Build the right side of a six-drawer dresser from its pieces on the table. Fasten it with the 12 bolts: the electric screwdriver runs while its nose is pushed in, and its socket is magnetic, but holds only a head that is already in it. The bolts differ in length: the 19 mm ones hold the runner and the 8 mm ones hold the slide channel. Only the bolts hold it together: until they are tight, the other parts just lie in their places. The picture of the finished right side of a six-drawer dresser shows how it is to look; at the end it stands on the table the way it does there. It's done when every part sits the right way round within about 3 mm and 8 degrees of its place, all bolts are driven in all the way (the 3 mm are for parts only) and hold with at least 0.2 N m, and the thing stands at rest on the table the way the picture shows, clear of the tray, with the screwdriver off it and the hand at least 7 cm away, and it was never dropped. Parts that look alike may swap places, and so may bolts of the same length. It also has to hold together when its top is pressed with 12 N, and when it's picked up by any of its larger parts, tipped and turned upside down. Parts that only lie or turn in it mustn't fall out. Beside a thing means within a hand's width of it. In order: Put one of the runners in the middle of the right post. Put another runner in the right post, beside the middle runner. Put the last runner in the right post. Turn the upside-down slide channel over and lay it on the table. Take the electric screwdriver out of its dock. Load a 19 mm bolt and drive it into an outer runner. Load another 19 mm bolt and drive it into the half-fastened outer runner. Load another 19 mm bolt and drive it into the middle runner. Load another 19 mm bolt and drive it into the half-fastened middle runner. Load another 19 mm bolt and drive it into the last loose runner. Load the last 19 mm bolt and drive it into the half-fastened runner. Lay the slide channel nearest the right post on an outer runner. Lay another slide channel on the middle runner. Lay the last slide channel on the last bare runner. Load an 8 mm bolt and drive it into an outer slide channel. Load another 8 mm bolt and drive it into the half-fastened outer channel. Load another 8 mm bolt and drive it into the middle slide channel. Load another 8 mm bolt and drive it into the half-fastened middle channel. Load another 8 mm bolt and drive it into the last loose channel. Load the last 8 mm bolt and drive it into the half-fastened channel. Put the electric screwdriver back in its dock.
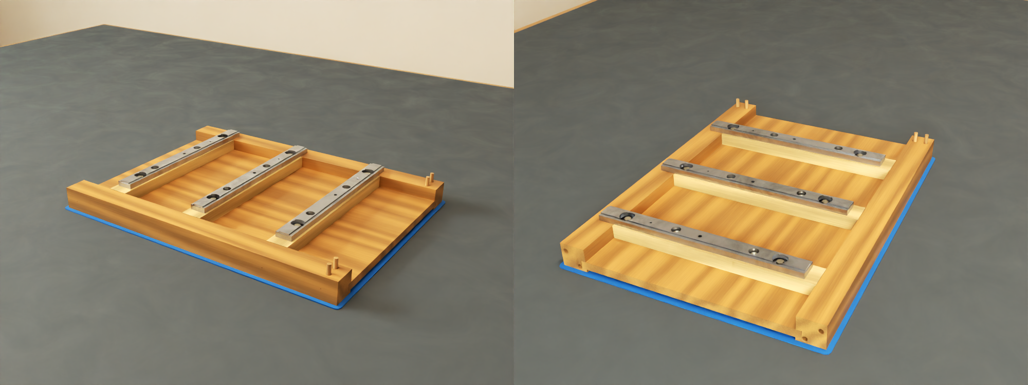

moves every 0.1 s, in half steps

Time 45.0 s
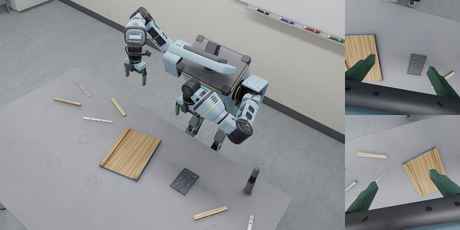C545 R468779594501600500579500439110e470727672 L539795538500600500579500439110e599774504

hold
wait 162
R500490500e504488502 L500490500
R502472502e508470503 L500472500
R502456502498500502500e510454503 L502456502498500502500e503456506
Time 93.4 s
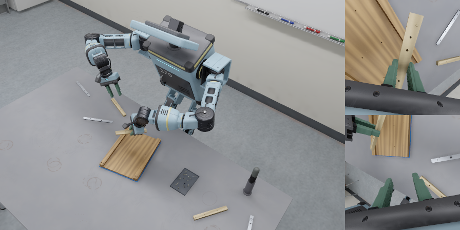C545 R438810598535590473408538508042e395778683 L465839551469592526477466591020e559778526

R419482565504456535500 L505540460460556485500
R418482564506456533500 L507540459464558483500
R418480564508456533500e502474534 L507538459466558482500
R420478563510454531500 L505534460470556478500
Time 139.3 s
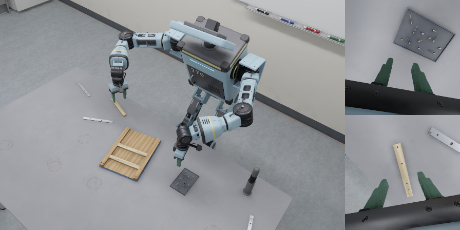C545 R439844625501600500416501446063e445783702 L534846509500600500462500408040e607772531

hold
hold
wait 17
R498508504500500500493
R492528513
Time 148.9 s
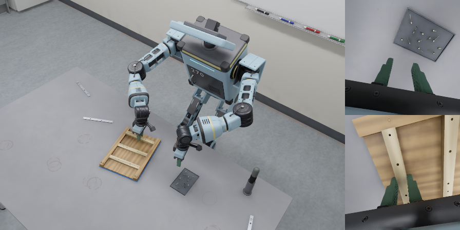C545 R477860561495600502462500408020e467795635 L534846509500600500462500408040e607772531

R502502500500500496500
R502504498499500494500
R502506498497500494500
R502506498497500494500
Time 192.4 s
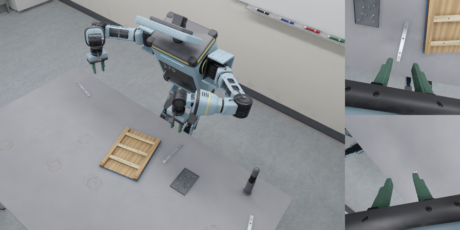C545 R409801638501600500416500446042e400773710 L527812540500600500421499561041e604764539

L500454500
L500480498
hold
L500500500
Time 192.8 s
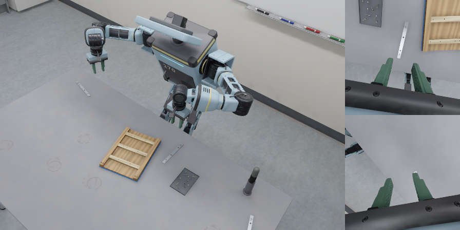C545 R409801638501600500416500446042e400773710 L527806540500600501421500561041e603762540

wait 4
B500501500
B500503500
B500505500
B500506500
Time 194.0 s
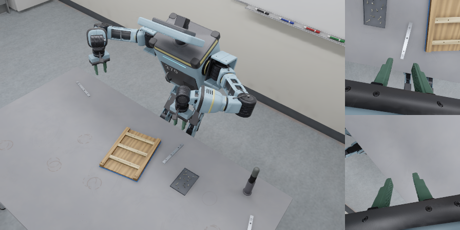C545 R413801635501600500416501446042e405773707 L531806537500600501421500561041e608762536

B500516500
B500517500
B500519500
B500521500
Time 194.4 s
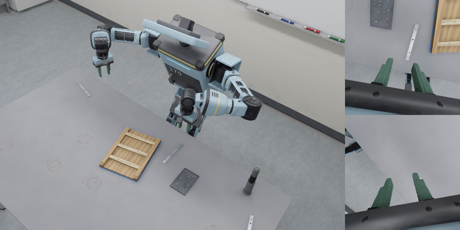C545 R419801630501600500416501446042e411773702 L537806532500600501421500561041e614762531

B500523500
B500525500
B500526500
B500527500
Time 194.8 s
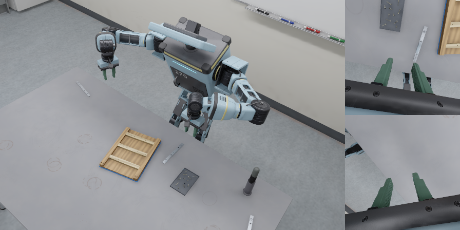C545 R428801624501600500416501446042e420773695 L546806525500600501421500561041e622762525

B500529500
B500530500
B499531500
B499533500
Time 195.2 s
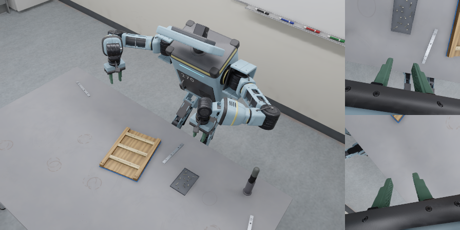C545 R439801616501600500416501446042e430773687 L556806517500600501421500561041e633762517

B500534500
B500535500
B500536500
B500536500
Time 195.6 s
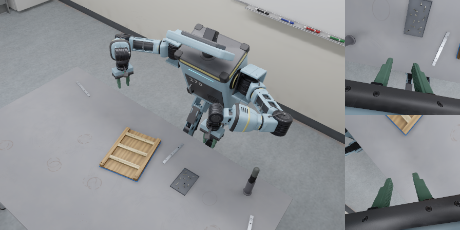C545 R451801606501600500416501446042e443773678 L569806508500600501421500561041e645762508

B500537500
B500538500
B500539500
B500539500
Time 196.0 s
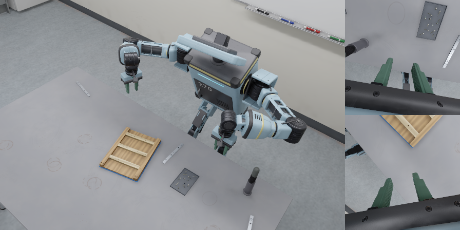C545 R465801596501600500416501446042e456773668 L582806498500600501421500561041e659762497

B500539500
B500539500
B500540500
B500540500
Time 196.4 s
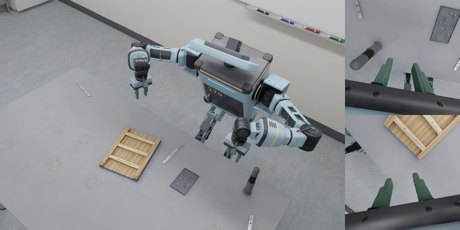C545 R479801585501600500416501446042e470773657 L596806487500600501421500561041e673762487

B499540500
B499540500
B500539500
B500539500
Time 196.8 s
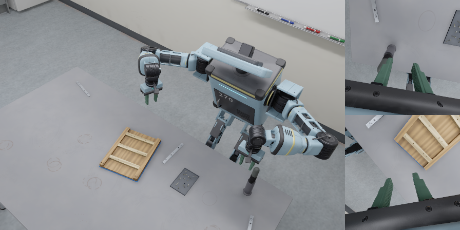C545 R493801575501600500416500446042e484773647 L611806477500600501421500561041e687762476

B500539500
B500539500
B500538500
B500537500
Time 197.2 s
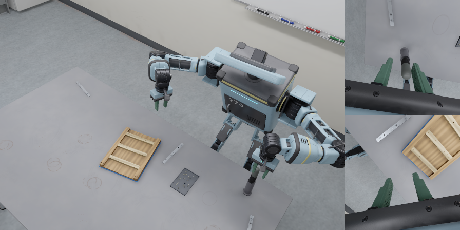C545 R507801564501600500416500446042e498773636 L624806466500600501421500561041e701762466

B500536500
B500536500
B500535500
B500534500
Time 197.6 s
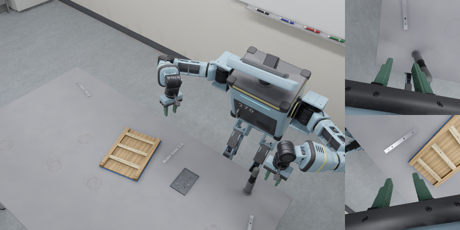C545 R519801554501600500416500446042e510773626 L637806456500600501421500561041e713762456

B500532500
B500531500
B500530500
B499529500
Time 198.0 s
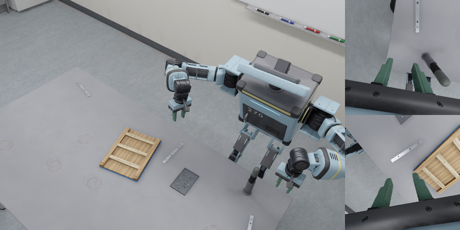C545 R530801546501600500416500446042e522773618 L648806448500600501421500561041e724762447

B499527500
B500526500
B500525500
B500523500
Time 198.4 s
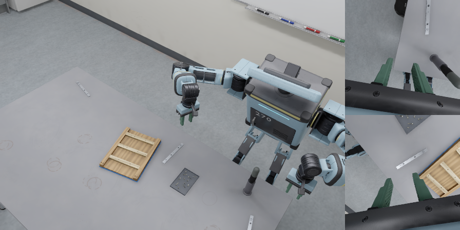C545 R540801539501600500416500446042e531773611 L657806441500600501421500561041e734762440

B500521500
B500519500
B500517500
B500516500
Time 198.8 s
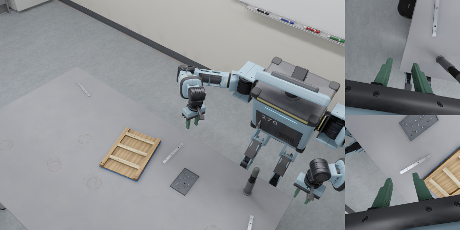C545 R547801534501600500416500446042e538773606 L664806435500600501421500561041e741762435

B500514500
B500512500
B500511500
B500509500
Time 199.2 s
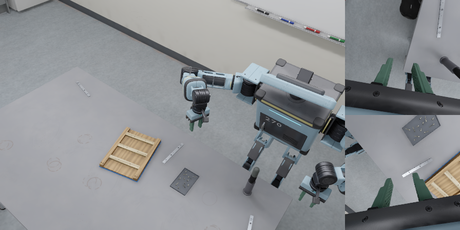C545 R551801530501600500416500446042e542773602 L669806432500600501421500561041e745762432

B500506500
B500504500
hold
hold
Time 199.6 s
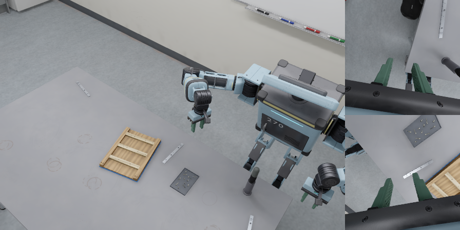C545 R553801529501600500416500446042e544773601 L670806431500600501421500561041e747762431

hold
hold
hold
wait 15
R504500497500502500504
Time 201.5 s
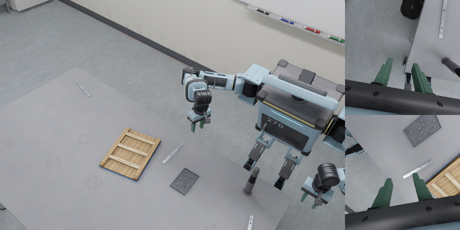C545 R553801529501600500416500446042e544773601 L670806431500600501421500561041e747762431

R518500488500504500500e497490490
R535500476500510500500
R557500461500516500500e495486455
R575502451500520500504e497476439
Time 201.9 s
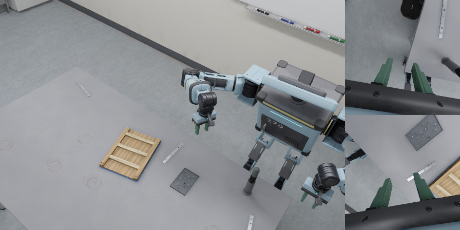C545 R560801524501600500412501452046e543771595 L670806431500600500421500561041e747762431

R581502446500522500500
R585504444500524498504e502484418
R588502442500524500500e506470416
R588502442500524500503
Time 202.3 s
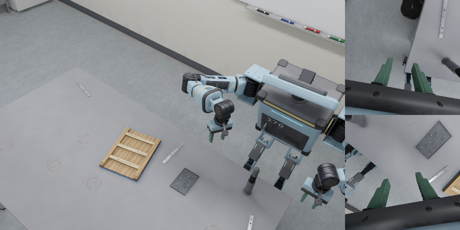C545 R579802512500600500405500469054e544766577 L670806431500600501421500561041e747762431

R589502445500524500500
R587502444498526500504
R587502444498526500500e533482411
R589502445500524498504 Le500500500
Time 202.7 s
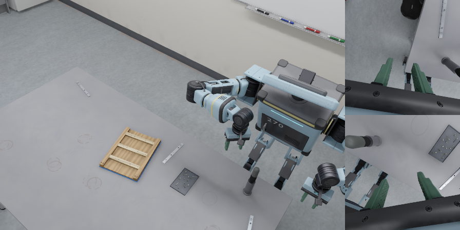C545 R599802499500600500401500488061e550762556 L670806431500600501421500561041e747761431

R587504444500524498500
R585506444500524500503e551490416
R583498446498522500500
R574502455498518500500
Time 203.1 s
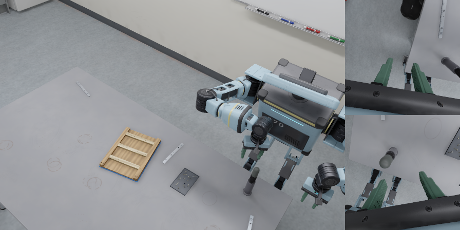C545 R618802487500600501400500506068e561760537 L670806431500600500421500561041e747761431

R553504466500514500500
R531500478498510500500
R511500491
R502500498500500498505
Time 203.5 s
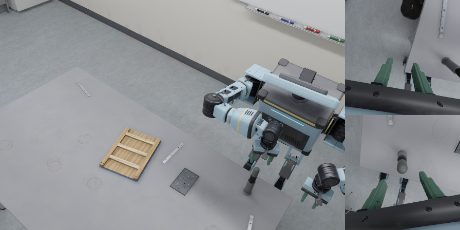C545 R626803482500600500401500513068e567759530 L670806431500600501421500561041e747761431

hold
hold
R500500500500500500497
hold
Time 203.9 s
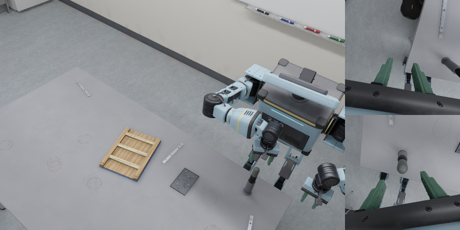C545 R626803482501600501401501513072e567759530 L670806431500600501421500561041e747761431

hold
hold
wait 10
R500504500500500500490
R499518496
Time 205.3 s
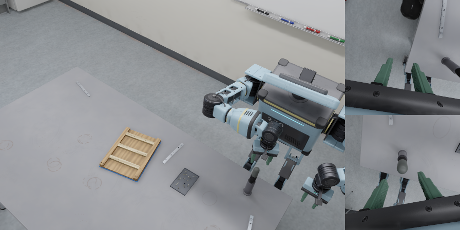C545 R626804482501600501401501513060e567760530 L670806431500600501421500561041e747761431

R499536494500500500489
R499554496
R499566496
R499566496
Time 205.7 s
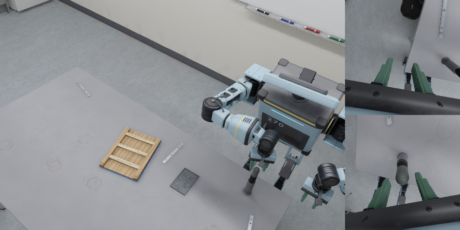C545 R625816481501600501401500513052e567766530 L670806431500600501421500561041e747761431

R500560498
R502556500
R502550500
R500536500
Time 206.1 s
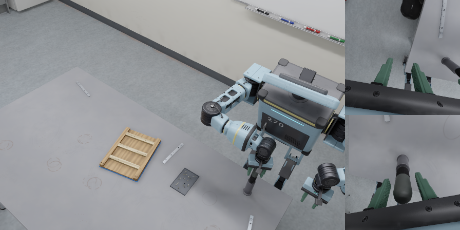C545 R626828480501600501401500513052e567773530 L670806431500600501421500561041e747761431

R500522500
R500512502
R500506502
R500504500
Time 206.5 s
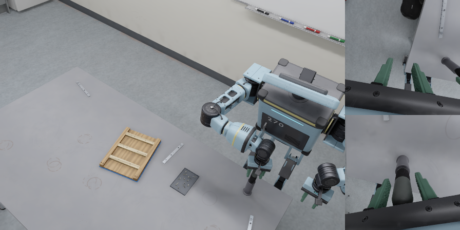C545 R625830481501600501401501513052e566775530 L670806431500600501421500561041e747761431

hold
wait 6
R500500500500500500460
R500500500500500500460
R500500500500500500460
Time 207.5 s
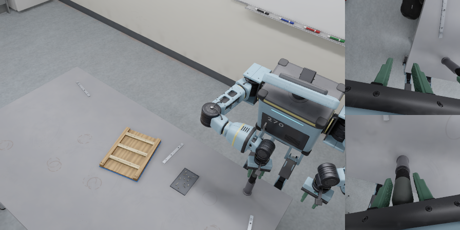C545 R626831480501600501401501513037e567775530 L670806431500600501421500561041e747761431

R500500500500500500463
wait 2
R500498500
R500490500
R500478500
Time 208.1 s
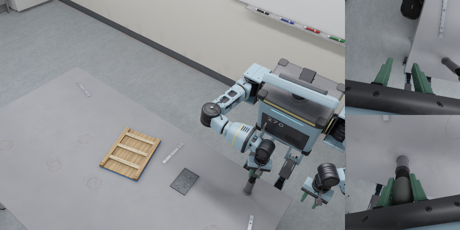C545 R625830480501600501401501513031e566774530 L670806431500600501421500561041e747761431

R500460500
R500446500
R500436500
R502432500
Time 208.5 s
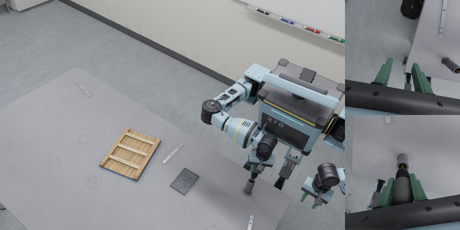C545 R625819481501600501401501513031e566769530 L670806431500600501421500561041e747761431

R502430500
R500432500
R500438500
R500444500
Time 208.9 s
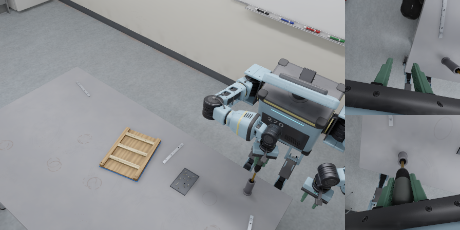C545 R626805481501600501401501513031e567761530 L670806431500600501421500561041e747761431

R500456500
R500472500e502478502
R500486500
hold
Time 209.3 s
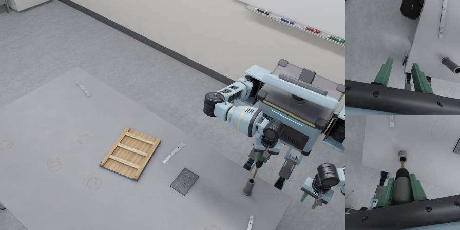C545 R626798481501600501401501513031e568757530 L670806431500600501421500561041e747762431

hold
hold
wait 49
B500499500
B500497500
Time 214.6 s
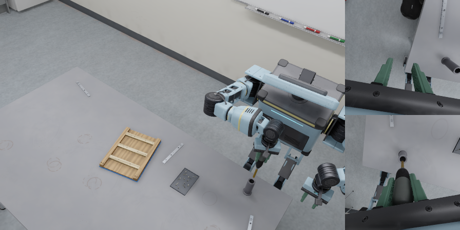C545 R626798481501600501401501513031e568757530 L670806431500600501421500561041e747762431

B500495501
B500493501
B500490502
B500487502
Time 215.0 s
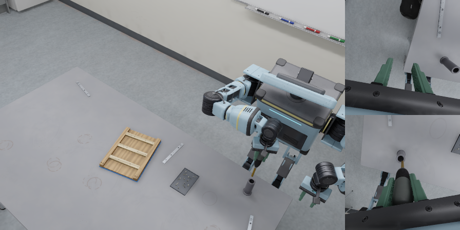C545 R623798482501600501401501513031e565757531 L668806433500600501420500560041e745762433

B500485502
B500483502
B501481503
B501479504
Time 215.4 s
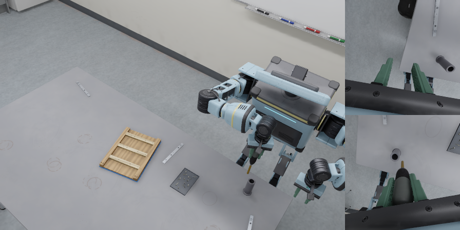C545 R618798486501600501401501512031e560757535 L663806437500600501420500560041e740762438

B500477504
B500475504
B500473504
B501471504
